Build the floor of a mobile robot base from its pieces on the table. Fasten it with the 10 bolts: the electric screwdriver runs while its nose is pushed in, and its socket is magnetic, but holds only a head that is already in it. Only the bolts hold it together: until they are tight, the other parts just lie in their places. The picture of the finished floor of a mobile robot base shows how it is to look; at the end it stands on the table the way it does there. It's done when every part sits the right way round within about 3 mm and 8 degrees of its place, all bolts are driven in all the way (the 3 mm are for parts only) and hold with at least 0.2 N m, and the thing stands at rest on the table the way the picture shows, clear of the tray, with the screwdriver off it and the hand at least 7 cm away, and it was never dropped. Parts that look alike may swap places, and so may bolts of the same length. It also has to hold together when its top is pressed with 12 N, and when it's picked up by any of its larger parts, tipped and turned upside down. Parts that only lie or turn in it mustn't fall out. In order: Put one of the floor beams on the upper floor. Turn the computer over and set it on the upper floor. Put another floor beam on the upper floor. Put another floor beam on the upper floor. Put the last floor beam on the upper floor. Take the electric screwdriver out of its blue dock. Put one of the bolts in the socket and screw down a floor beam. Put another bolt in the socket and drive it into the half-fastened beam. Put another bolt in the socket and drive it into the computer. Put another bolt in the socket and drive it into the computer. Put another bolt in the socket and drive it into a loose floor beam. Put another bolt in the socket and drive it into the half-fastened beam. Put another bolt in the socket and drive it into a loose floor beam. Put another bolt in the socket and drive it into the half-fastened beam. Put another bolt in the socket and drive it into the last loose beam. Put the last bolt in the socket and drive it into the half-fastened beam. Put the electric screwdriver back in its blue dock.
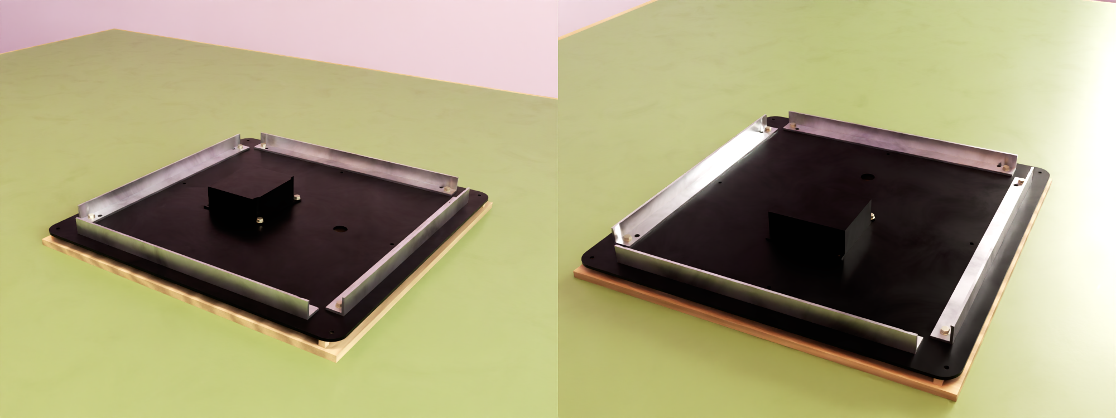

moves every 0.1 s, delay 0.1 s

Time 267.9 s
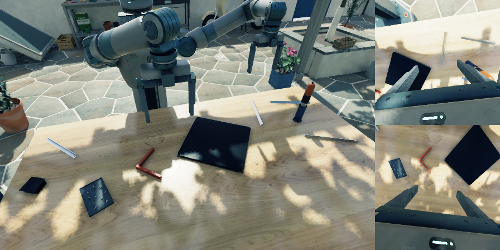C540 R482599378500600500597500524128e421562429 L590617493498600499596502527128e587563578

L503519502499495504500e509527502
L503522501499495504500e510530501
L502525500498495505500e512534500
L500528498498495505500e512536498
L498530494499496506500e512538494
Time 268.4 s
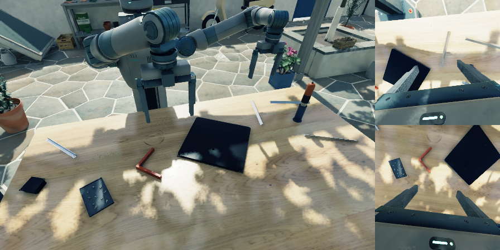C540 R483599378500600500597500524128e421561429 L592626493492600496594509534128e591574579

L495532491499496506500e512541489
L493533487500497506500e512543485
L490533483500497506500e512543481
L487532479500498505500e511542476
Re504501501 L484531475500499504500
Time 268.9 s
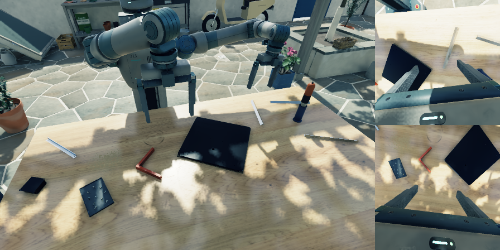C540 R483599378500600500597500524128e421562430 L590640487483598495591518538128e595590574

L481529472500500504500
L478527469500501503500e508535464
L476524466501502502500e507534459
Re505502502 L475520464501503501500e505528456
L474516463501503500500
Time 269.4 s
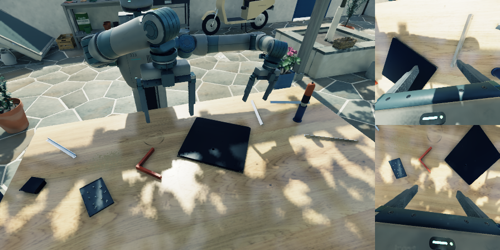C540 R482599378500600500597500524128e419561428 L582652474478598496590521537128e598603560

L472512462501504498500e502515452
Re508501505 L470505458501505497500e501508447
L471504460501505495500e499502448
Re508503505 L474502464500505494500e498500453
L477499467500504494500e496496456
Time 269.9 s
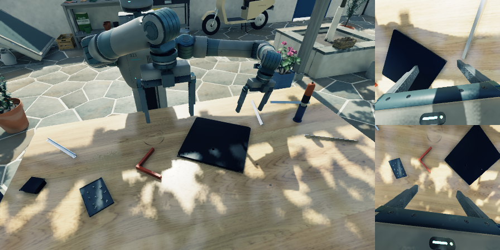C540 R482599378500600500597500524128e420561429 L572656459482598500593517532128e599607541

Re508503504 L479497470500504494500e496493459
L481494473500504493500
L483494475500503493500e494489465
Re507503503 L485492478499503493500
L487492481499502493500e494486473
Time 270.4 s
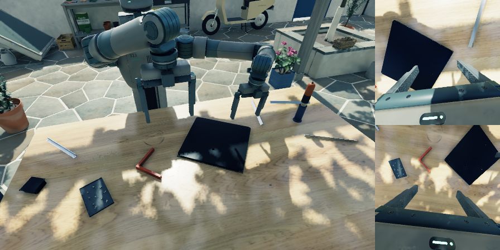C540 R483599378500600500597500524128e420561428 L564654447492600501596508527128e597604525

Re509505505 L489493484499502494500
L491492486500502495500e495484480
Re509504505 L492494490500502496500
L495494492500501496500e496487488
L496496496
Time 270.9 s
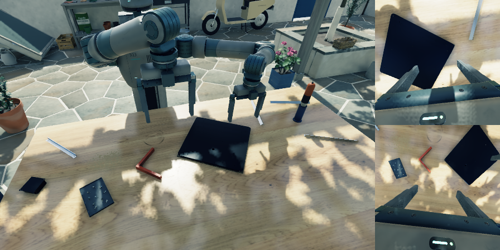C540 R482599378500600500597500524128e420562429 L561652441499600501597501525128e595600518

L498497498
hold
hold
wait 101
L500499502500501500500
L503500504501503500500
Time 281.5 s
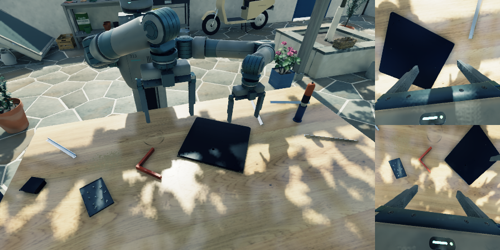C540 R482599378500600500597500524128e421562429 L561652441500600501597500525128e595598517

L509501510502506500460
L516502517504510501460
L524503525507515501460
L530505531509519501460
L535507536510521500460
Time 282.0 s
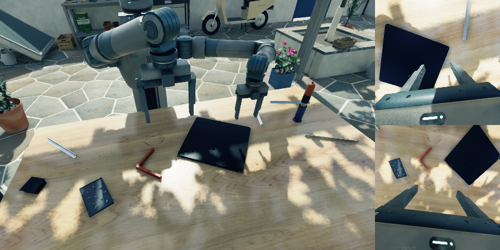C540 R483599378500600500597500524128e421562429 L568653448500600507600500509054e596599522

L538507538511522499480
L541505540511523499500
L541504540511524498500
L542504539511523497500e504499521
Re504501501 L542505539511523496500
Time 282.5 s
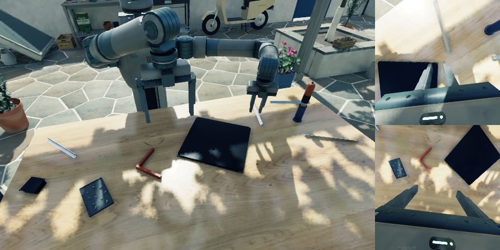C540 R483599378500600500597500524128e420562429 L585656464505598521597500477034e598601532

L542506538511523496500
L542507538510523495500
L543506537510523494500
L544504536510524494500
L544503535509524493500
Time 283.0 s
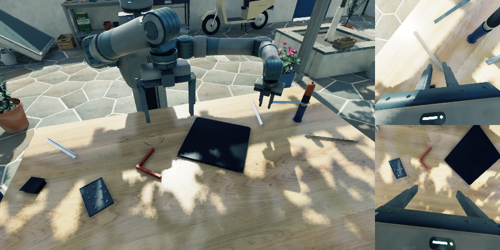C540 R483599378500600500597500524128e420562429 L603659479520593531584500446034e599602542

L543503535509524493500
L543504536508523492500
L543505536508523491500
L542506536507523491500
L541505535506523490500
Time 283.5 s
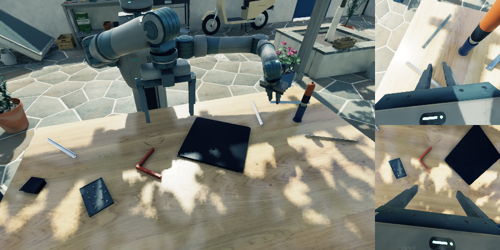C540 R482599378500600500597500524128e420562429 L621662493540586532562500422034e599602557

L541505534506523490500
L542504533505524490500
L543504533505524490500e489501551
Re505502502 L543504532504524489500
L543504532503523489500e484500554
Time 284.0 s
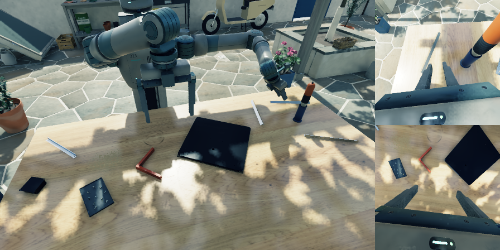C540 R482600378500600500597500524128e421562430 L638664507560577521533501406034e595602577

R498499501e503499500 L543503531502523489500
L540504531501523489500e479498554
L538506529500522490500
L531510525500519491500
L524513519499514493500
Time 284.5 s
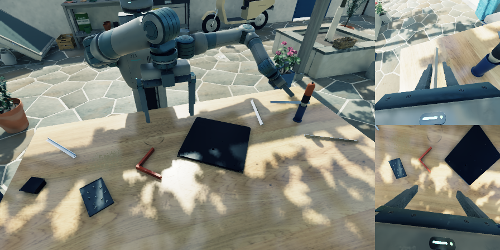C540 R482599378500600500597500524128e421562429 L655667519575567502502501400034e586600598

L515513512499510495500
L508511506
L503507503
hold
hold
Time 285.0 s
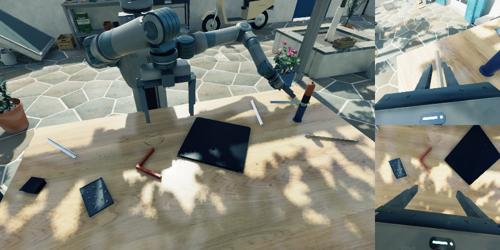C540 R482599378500600500597500524128e421562430 L659672522577563495494500400034e584599602

hold
hold
hold
hold
hold
hold
hold
hold
hold
hold
hold
hold
L499499501
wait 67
L499500500
L499503499
L500508499e503505494
Re503500501 L500512499
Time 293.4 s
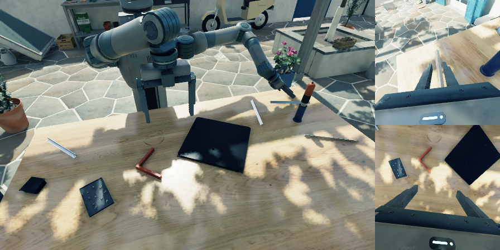C540 R482599378500600500597500524128e421562430 L659673522577563495494500400034e584599601

L500517500e505506492
L500518500
L499519500
L499517500
L499513500
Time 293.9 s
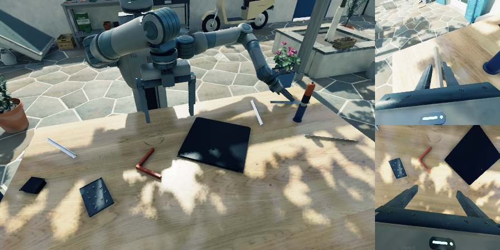C540 R482599378500600500597500524128e421562429 L659680522577563495494500400034e586601599

L499509501
hold
hold
hold
L499499501500500500466
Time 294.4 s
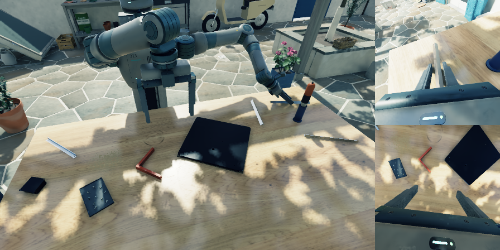C540 R482599378500600500597500524128e421562429 L659683522577563495494500400034e587601598

hold
hold
hold
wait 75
R499500503 L499496501
R499502505501501499460 L499492501
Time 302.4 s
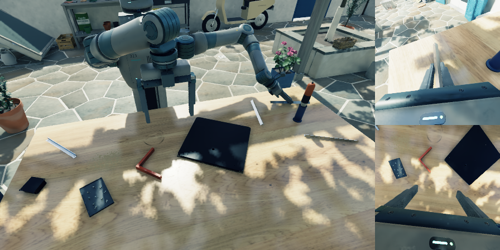C540 R482599378500600500597500524128e421562429 L659683522577563495494500400020e587601598

R501505508503502498460 L499483501
R502508512506504497460 L498474500
R504512516508505496460 L492468497499501501500e494499510
R506514519509506496460e495514492 L486466492497502503500
R507516521510506495461 L474470484494504506500e493500513
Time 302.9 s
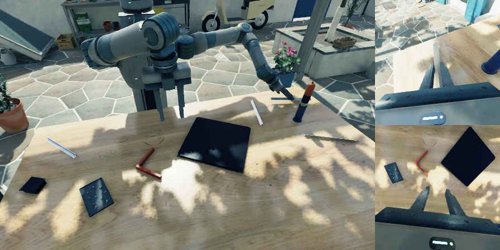C540 R485604384504600509598494518029e419565427 L657673520576565493493498400020e584600601

R507515522510507495500 L463474476491506509500
R508517522511507494500 L450482468489508513500e493504511
R508516522511507494500 L442487464487509515500
R509516522511507494500 L436489461487510517500e496504507
R509515522510507494500 L433489459487510518500
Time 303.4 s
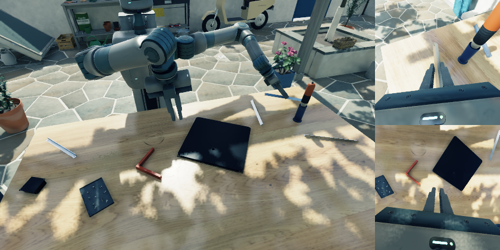C540 R488610391512597521599486508013e413573422 L639667508563574477485482403020e581600606

R508515521510507493500 L431487459487511519500e500504501
R507516521510507493500 L431487459487511519500
R508516520510507493500 L431487460488511520500e502505496
R509516521510506493500 L430487461489510520500
R509516520510506493500 L430487461489510520500e507505489
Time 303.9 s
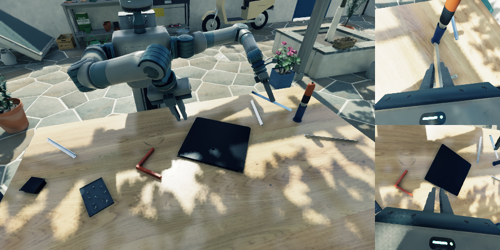C540 R492617399523592532597477495013e405582417 L612663491537581456479461410020e582601606

R509515520510507492500 L430488460490510520500
R508514519510507492500 L430488460490511521500e511506481
R508514519509507492500 L430486459491511521500
R508514519509507492500 L430485460491511522500
R508515520509507492500 L430484460492510522500e515503470
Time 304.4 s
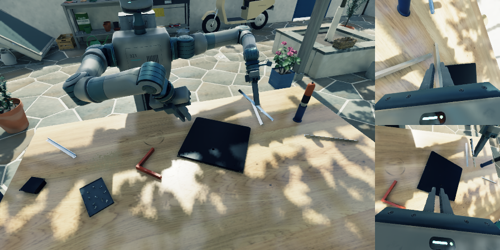C540 R496624407536584541593468482013e398593413 L584658474507581441480443420020e586603599

R508516519509507492500 L428484461493510522500
R508515519509506491500 L427484462493511522500
R509514519508506491500 L428485463494511522500
R510514519508507491500 L429485464494510522500
R510514519508507491500 L431484464495510522500
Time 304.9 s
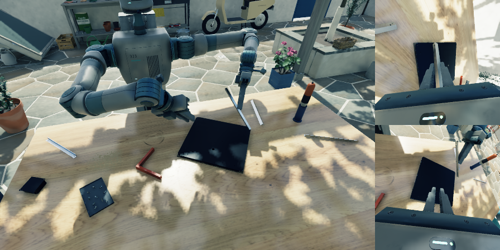C540 R500630415549573546587461470013e391606412 L555652458474572435488431428020e593603585

R509513518508507491500 L432483465496510523500
R509513518508507491500 L432484466497510523500
R509513518507506491500 L433484468497510522500
R511515518506506492500 L438485471498509520500
R513516519505504493500 L446486475498508518500e506499451
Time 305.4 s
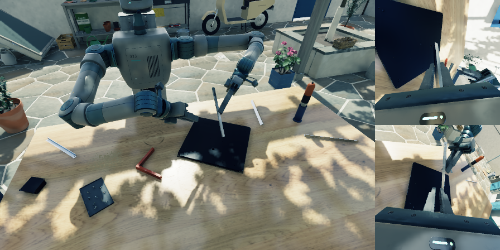C540 R504637422562562548578455457013e385619412 L529646444445556438501426432020e598603564

R514516517504503495500 L459488480499506514500
R515514516 L471491486499504510500
R512511513 L484494492
R509508509 L491496497
hold
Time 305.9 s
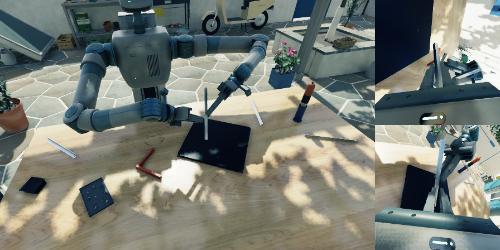C540 R510642427566557549575453454013e386626414 L517643438434547441507426433020e599603553

R501501503
hold
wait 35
R500499501
R502500502
R505503504
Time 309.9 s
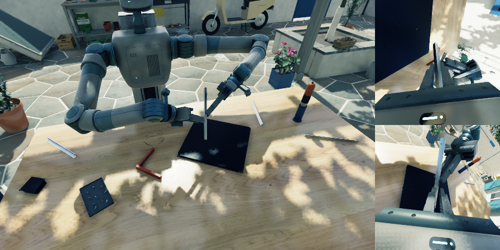C540 R511643428566557549575453454013e387626414 L517643438434547441507426433020e599603553

R508506506500499500500
R510508508
R511509510
R510508510
R507506508
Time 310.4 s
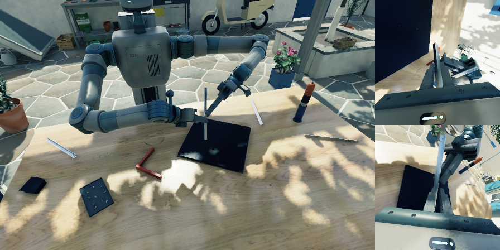C540 R515646431565557549576453454013e390628415 L517643438434547441507426433020e599603553

R504504505
hold
hold
hold
R499498501500500500487
hold
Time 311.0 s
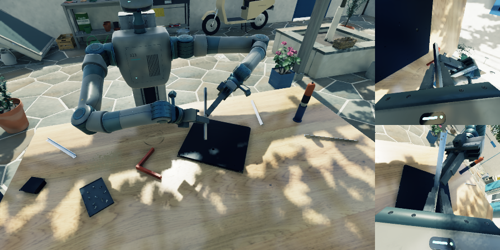C540 R516648432565557549576453454013e391629415 L517643438434547441507426433020e599603553

hold
hold
R499499501
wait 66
L499499501500500500519
hold
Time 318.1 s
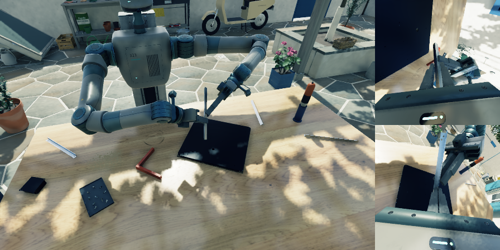C540 R517648432565557549576453454001e391628415 L517643438434547441507426433025e599603553

hold
hold
L500499501
L503498501
L509497502
L519497504
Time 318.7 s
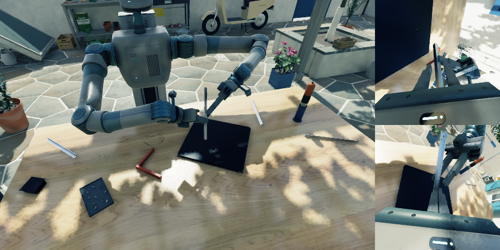C540 R517648432565557549576453454001e391628415 L518643438434547441507426433039e599603554

R499499501499500500500 L529497505
R499499500499501500500 L541497507
R499501498498504502500 L550497510
R499503495497508503500 L558497513
R499505492496512506500 L561497515e496501525
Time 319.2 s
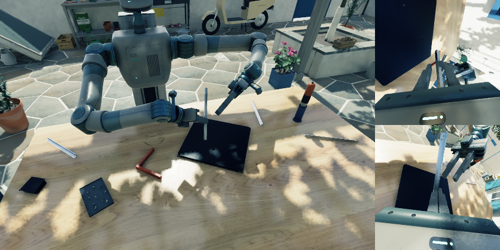C540 R517648431566559546575454452001e391627415 L535642441434547441507426433039e598602564

R498507490495516508500e492480494 L557497515
R498508488495519510500 L548498513
R498508487495520511500 L535498509e498502508
R498508486496521511500 L522499506
R498508486496521512500 L512499504
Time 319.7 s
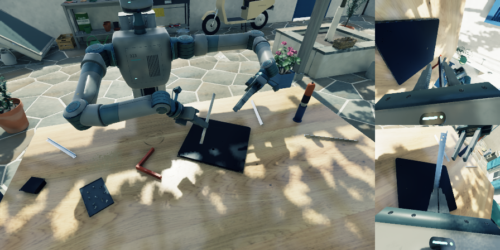C540 R517652426566571524567460437001e388618413 L554642446434547441507426433039e597602571

R498507486497522512500
R497508487497522513500
R496508487498522513500
R495509488499522513500
R495508488499522513500
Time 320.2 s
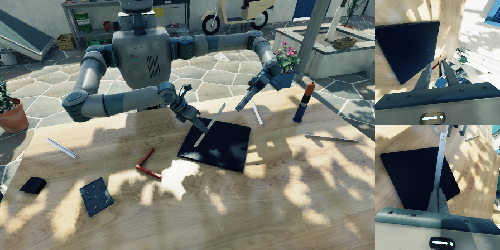C540 R516656421556583503551468420001e393607412 L556642447434547441507426433039e597603571

R495508489500522513500
R495508489501522513500
R496508490502522513500
R495508490503522513500
R495508491504521512500
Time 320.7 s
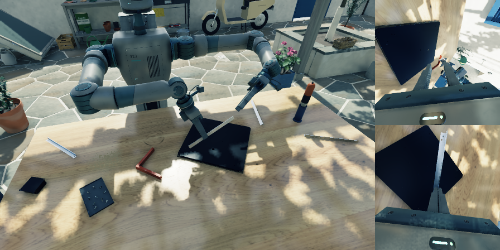C540 R514660416538592489529477407001e404600415 L556642447434547441507426433039e597603571

R495507491504521512500
R495508491505521512500
R495507492506522511500
R495507492506522511500
R495506493507522510500
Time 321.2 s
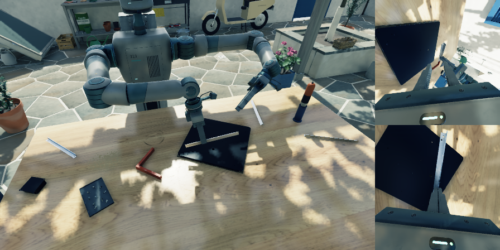C540 R513663412519598488502488401001e415598418 L556642447434547441507426433039e597603571

R495506493507522510500
R495507493508521509500
R496509494508519508500
R496512495507517507500
R497517497506513505500
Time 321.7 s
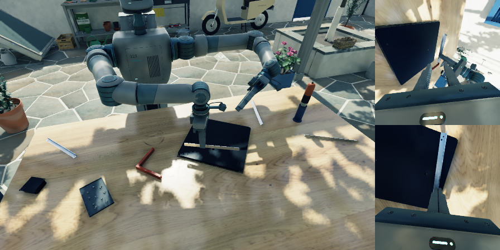C540 R511667409503600496474497403001e425599423 L556642447434547441507426433039e597603571

R497521498504509503500
R498524500502505502500
R498522500
R498517501
R499511500
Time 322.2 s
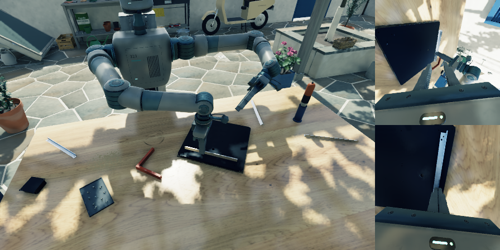C540 R511676409499600500466500406001e427604424 L556642447434547441507426433039e597603571

R499505500
hold
R499500501
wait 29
R499499500
R498500498
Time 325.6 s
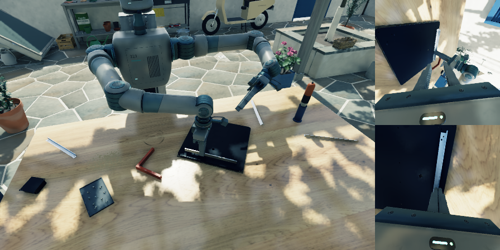C540 R511678408499600500466499406001e427605424 L556642447434547441507426433039e597603571

R498502496
R497504494
R497504494
R498503496
R499502498
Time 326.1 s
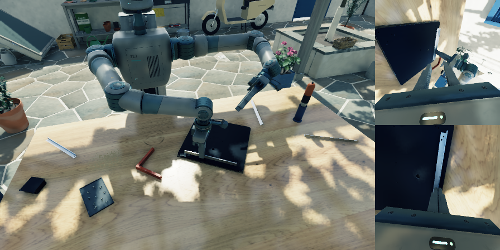C540 R511680406499600500466500406001e427606424 L556642447434547441507426433039e597603571

R499502500
R499502500
R498502500
R498502500
R497502499
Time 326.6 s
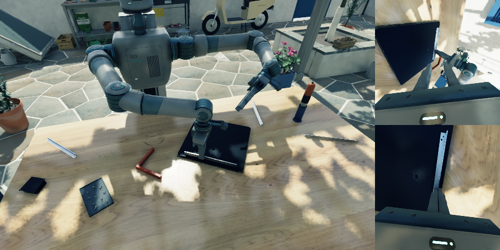C540 R511681406500600500466500406001e427607424 L556642447434547441507426433039e597603571

hold
R498501500
R499500501
R500500503
R501500504
hold
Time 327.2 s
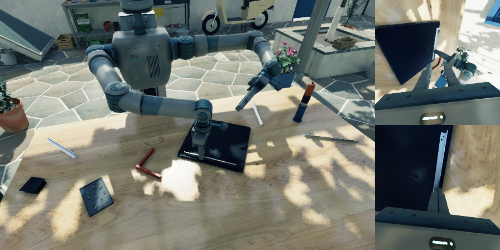C540 R510681406500600500466500406001e427607424 L556642447434547441507426433039e597603571

R500500502
R499500501
hold
R499501501
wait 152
R499501501500500500514
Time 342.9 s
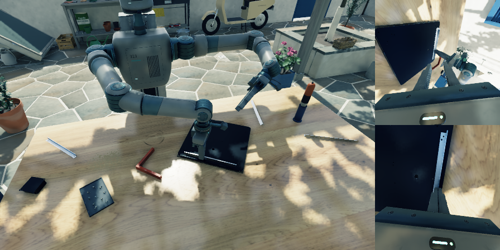C540 R510681406500600500466499406001e427607424 L556642447434547441507426433039e597603571

R499501501500500500512
R499500501
hold
R499498501
R499495501
R498489501
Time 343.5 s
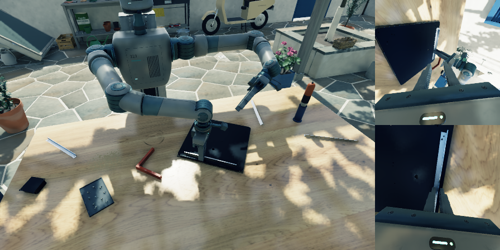C540 R511681406500600500466499406013e428607424 L556642447434547441507426433039e597603571

R497481501
R493475501500501500500
R485471500500503500500
R474473497500506500540
R460479493500509500540
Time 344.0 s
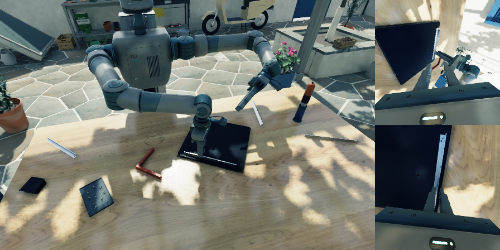C540 R508673406500600499465499406013e423602422 L556642447434547441507426433039e597603571

R449487490500511500540
R439492489501513500539
R433495489501515500500
R430497489501516500500
R429497489501516500500
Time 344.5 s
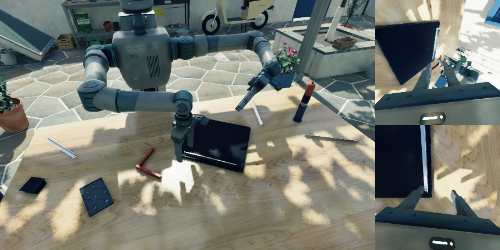C540 R486669401500600499449499414090e399599413 L556642447434547441507426433039e597603571

R429498490501516500500
R429498490501516500500
R429499490500516501500
R430499489500516501500
R430499489500515501500
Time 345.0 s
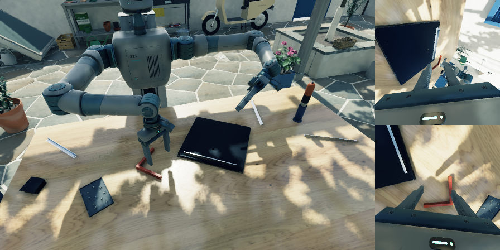C540 R458668396500600499431500428090e371599411 L556642447434547441507426433039e597603571

R430499489501515500500
R429500489501515500500
R428500489501516500500
R428500490500516501500
R428499490500516501500e443498519
